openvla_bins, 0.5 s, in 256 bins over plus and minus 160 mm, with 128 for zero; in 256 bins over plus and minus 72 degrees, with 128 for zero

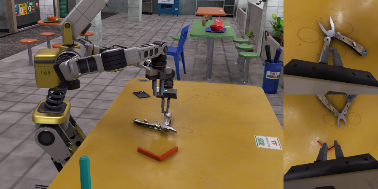R 75 -8 1519, -1 94 34, 91 -13 40, 22. L 124 88 1740, -9 98 -16, -98 -6 18, 13. Base. Camera 747, 1 -94 -34

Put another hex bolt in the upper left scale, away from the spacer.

128 128 128 128 128 128 51 135 150 108 119 126 130 0 128 128 128
